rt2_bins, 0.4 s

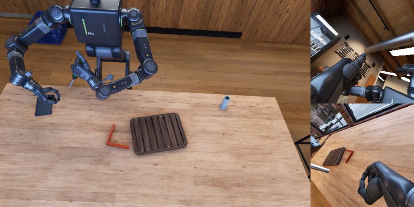R 449 -171 908, -40 78 -47, 90 23 -38, 0, tips 18 40 106, 19 53 107, 6 45 63, -10 43 56, -22 41 51. L 374 -23 1156, -93 -31 21, -37 71 -60, 0, tips 65 -95 79, 22 -34 67, 5 -31 64, -11 -27 59, -28 -39 73. Base. Camera 1212 330 1881, -61 3 -79, -2 100 6

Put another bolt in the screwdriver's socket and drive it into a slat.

0 127 139 139 158 126 162 253 128 128 128 128 128 128 128 128 128 128 128 128 128 128 128 128 128 128 128 128 128 255 128 128 128 128 128 128 128 128 128 128 128 128 128 128 128 128 128 128
